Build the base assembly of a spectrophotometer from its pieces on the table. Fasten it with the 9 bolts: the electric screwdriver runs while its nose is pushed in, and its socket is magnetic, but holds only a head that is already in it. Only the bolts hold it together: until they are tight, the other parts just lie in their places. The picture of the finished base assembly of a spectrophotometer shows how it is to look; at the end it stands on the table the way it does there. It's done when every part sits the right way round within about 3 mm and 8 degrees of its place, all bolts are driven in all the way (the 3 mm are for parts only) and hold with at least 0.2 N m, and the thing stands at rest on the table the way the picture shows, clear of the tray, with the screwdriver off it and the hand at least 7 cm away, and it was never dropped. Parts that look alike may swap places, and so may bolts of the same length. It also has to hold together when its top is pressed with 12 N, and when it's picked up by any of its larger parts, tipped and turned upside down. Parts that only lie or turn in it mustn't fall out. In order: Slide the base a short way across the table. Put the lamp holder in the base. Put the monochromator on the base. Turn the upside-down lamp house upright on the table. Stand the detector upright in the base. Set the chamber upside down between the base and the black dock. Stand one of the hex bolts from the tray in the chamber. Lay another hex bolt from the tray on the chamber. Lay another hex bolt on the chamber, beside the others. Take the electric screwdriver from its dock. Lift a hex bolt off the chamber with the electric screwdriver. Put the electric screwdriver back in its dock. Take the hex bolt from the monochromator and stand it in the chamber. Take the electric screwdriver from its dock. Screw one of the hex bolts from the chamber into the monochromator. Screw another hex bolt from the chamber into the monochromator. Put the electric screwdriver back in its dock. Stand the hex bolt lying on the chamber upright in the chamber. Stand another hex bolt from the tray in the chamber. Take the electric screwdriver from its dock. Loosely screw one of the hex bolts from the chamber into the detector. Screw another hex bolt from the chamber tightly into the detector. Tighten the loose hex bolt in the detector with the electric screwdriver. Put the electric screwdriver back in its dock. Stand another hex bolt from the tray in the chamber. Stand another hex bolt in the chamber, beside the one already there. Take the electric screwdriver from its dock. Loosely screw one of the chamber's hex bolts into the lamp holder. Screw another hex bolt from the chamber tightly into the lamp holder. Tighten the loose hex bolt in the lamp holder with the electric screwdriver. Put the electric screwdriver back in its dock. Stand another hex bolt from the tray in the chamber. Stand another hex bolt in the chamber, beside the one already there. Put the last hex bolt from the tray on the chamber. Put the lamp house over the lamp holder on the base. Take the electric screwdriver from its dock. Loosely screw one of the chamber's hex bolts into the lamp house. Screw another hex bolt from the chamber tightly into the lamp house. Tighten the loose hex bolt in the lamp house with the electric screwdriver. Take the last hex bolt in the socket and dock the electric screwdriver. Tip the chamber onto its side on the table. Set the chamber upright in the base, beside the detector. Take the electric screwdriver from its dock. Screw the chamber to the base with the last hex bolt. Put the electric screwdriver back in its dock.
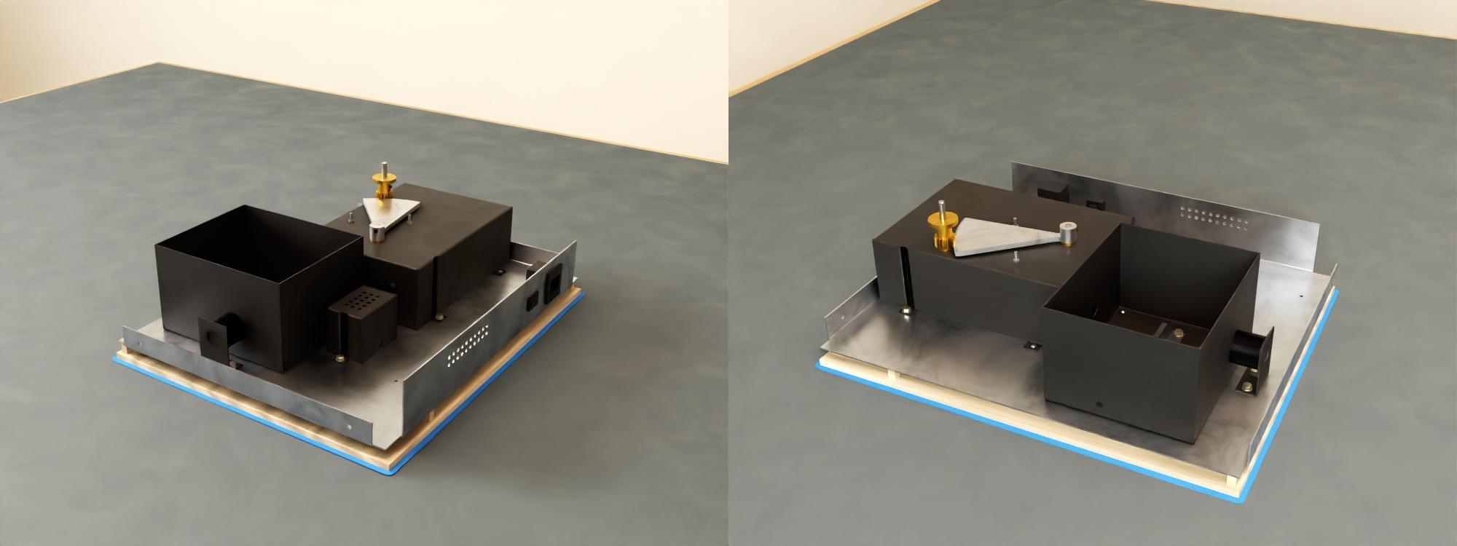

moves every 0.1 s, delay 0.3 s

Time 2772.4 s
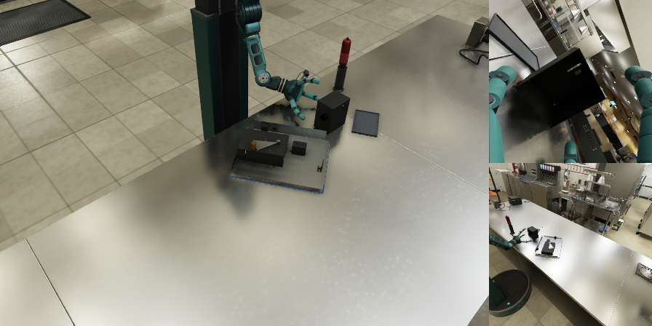C544 R569716561565492424431451447148t500416652i572542653m428542653e505655625

hold
hold
hold
hold
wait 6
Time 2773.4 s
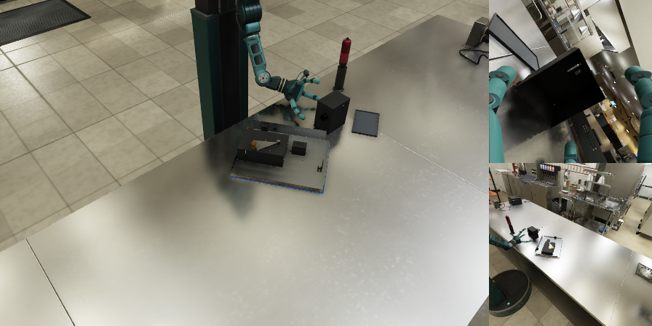C544 R569716561565492424431451447148t500416652i572542653m428542653e505655625

hold
hold
hold
hold
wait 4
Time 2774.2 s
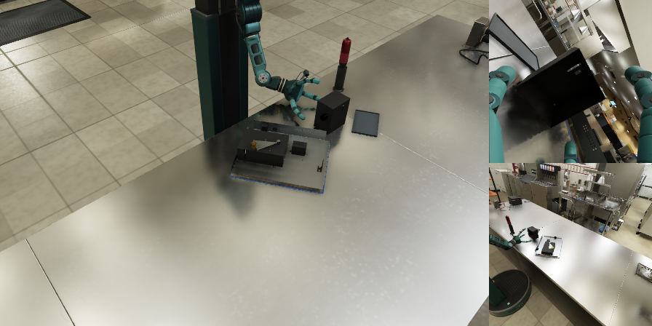C544 R569716561565492424431451447148t500416652i572542653m428542653e505655625

hold
hold
hold
hold
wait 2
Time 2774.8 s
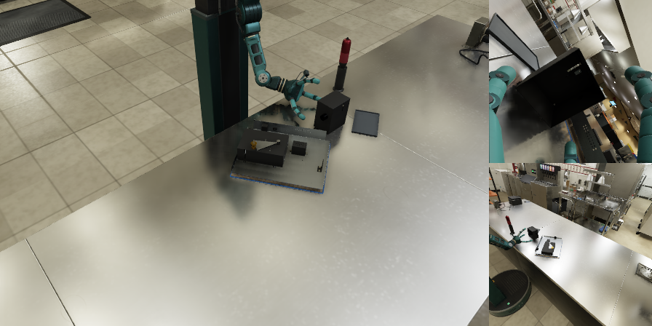C544 R569716561565492424431451447148t500416652i572542653m428542653e505655625

hold
hold
hold
hold
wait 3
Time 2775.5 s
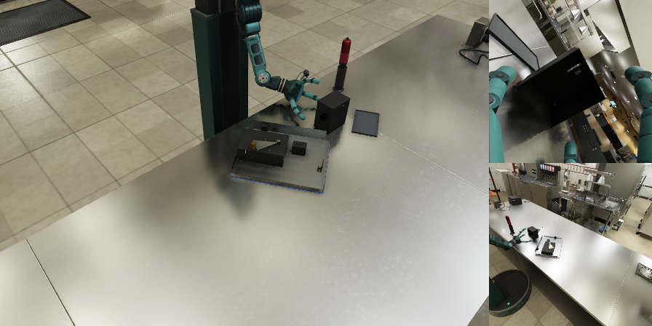C544 R569716561565492424431451447148t500416652i572542653m428542653e505655625

hold
hold
hold
hold
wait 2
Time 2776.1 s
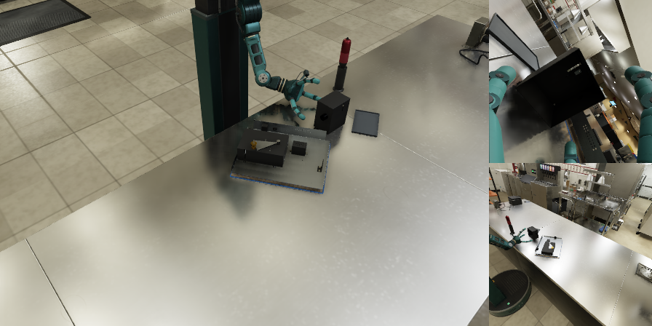C544 R569716561565492424431451447148t500416652i572542653m428542653e505655625

hold
hold
hold
hold
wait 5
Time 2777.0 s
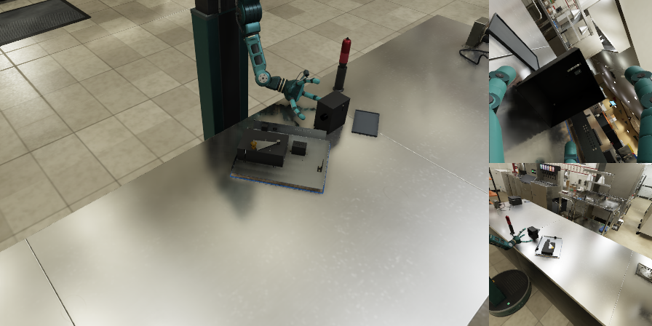C544 R569716561565492424431451447148t500416652i572542653m428542653e505655625

hold
hold
hold
hold
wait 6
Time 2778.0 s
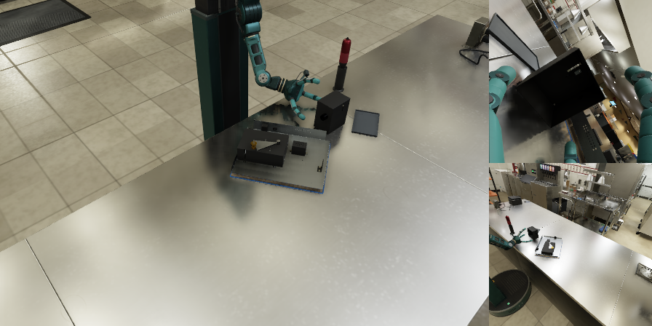C544 R569716561565492424431451447148t500416652i572542653m428542653e505655625

R505501495
R510503490
R516503484
R519502480
R518500481
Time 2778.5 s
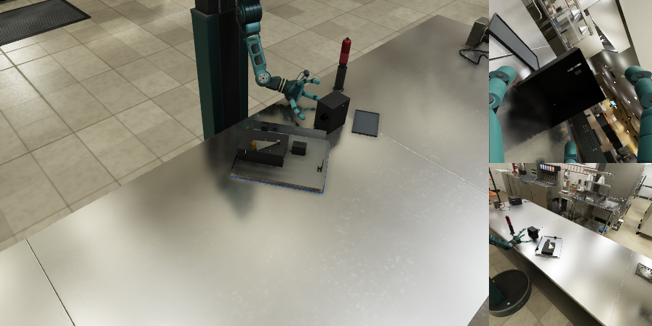C544 R570716559565492424431451447148t500416652i572542653m428542653e506655622

R513499485
R509499489500500501500
R506499493
R504500496
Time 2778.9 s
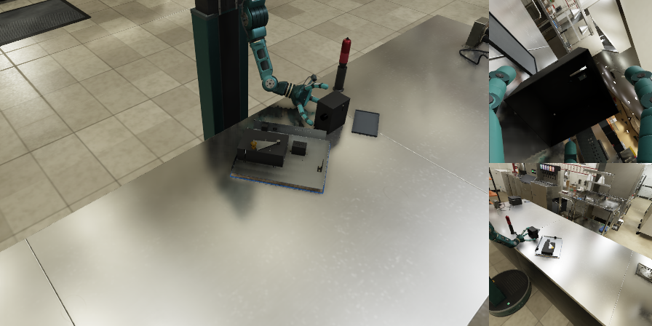C544 R577717552565492424431451447148t500416652i572542653m428542653e512655612

hold
R500500500
hold
hold
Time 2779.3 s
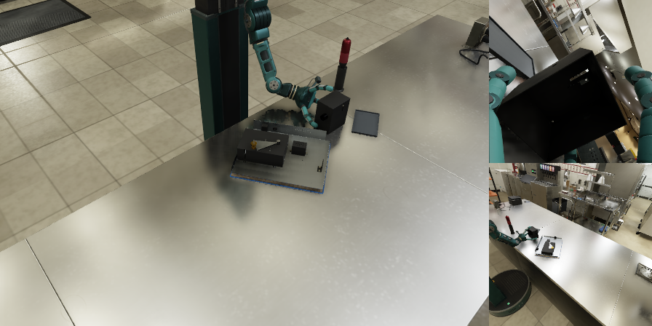C544 R580717549565492424431450447148t500416652i572542653m428542653e513655610

hold
Rt500505500i497498500m503498500
Rt500506500i496498500m504498500
Ri496498500m504498500
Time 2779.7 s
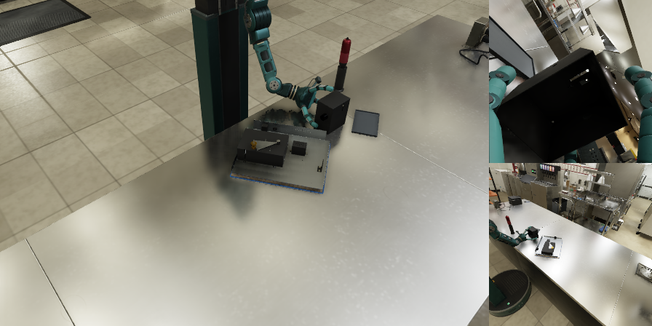C544 R580717549565492424432450447148t500416652i572542653m428542653e513655610

Rt500503500i496498500m503498500
Rt500503500i496498500m504498500
Ri496498500
Rt500503500i496498500m503498500
Ri497498500m503498500
Rt500503500i497498500m503498500
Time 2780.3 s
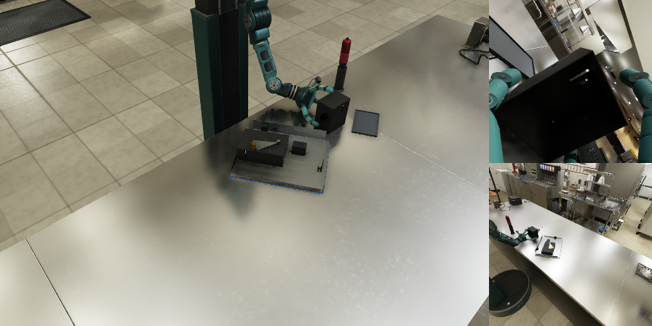C544 R579717549565492424432450447134t500424653i565538653m435538653e513655611

Rt500503500i497498500m503498500
Rt500503500i496498500m503498500
Rt500503500i496498500m503498500
Rt500503500i496498500m503498500
Rt500503500i496498500m503498500
Rt500503500i496498500m499500500
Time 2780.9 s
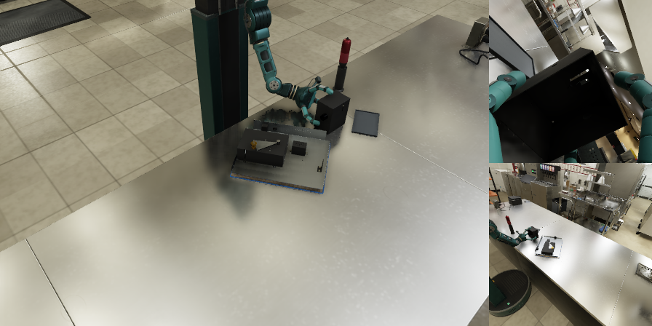C544 R579717549565492424432450447120t500431653i558533653m441534653e513655610

Rt500503500i496498500
Rt500499500i496498500
Ri496498500
Ri496498500
Ri496498500
Ri496498500
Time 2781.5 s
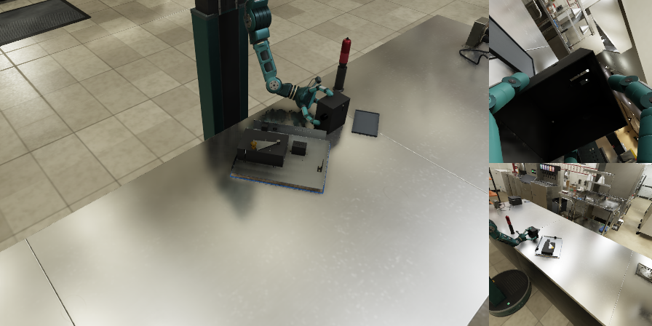C544 R580717549565492424432450447114t500432653i551530653m440534653e513655610

Rt500510500i491495500m509495501
Rt500522500i476486497m525485500
R500500500t500533497i463479490m539477495
Rt500533497i461478489m540477494
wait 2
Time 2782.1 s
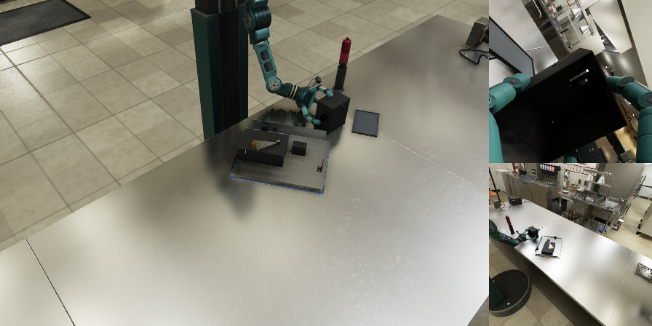C544 R580716549565492424431450447108t500435653i548528653m443533653e513655611

hold
hold
hold
hold
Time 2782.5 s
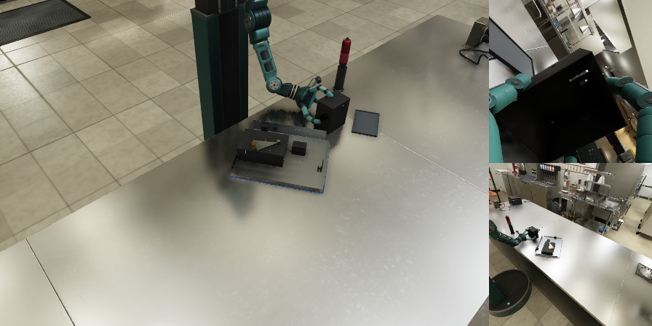C544 R580716549565492424431450447106t500436652i547527652m443533653e513655611

hold
hold
Ri463479489
hold
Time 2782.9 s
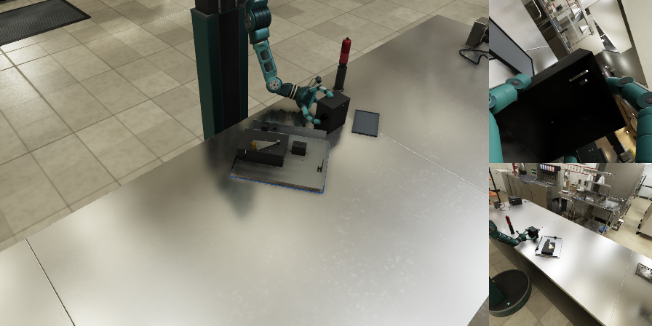C544 R580716549565492424431450447106t500436652i547527652m443533653e513655611

hold
Rm540478494
Rm540478494
Rm540478494
R500498500m540478494
R500494500m540478494
R500485500m540478494
R500474500m540478494
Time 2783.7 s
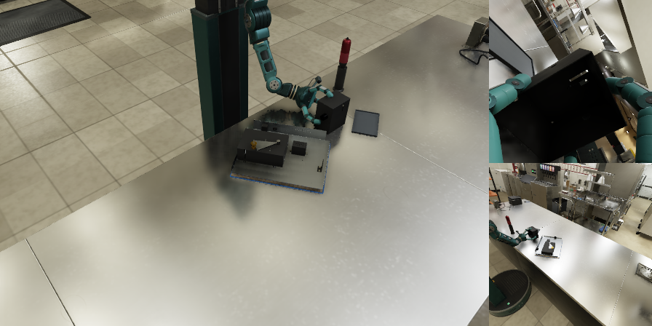C544 R580716549565492424431450447106t500436652i547527652m443533653e512655612

R499465498498498500500m540478494
R498459493497495501500m540478494
R496464485494492504500t500532497i469483491m541477494
R494476478492489507500i469483491m541477494
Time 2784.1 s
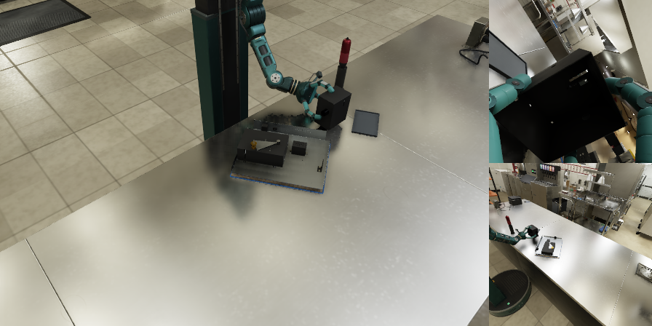C544 R580707549566493425433450446103t500436652i544525652m443533653e506655622

R493484475492486509500i468483491
R493486474493486510500i468483491
R492486475493486510500i468483491
R492486476492486510500i468483491
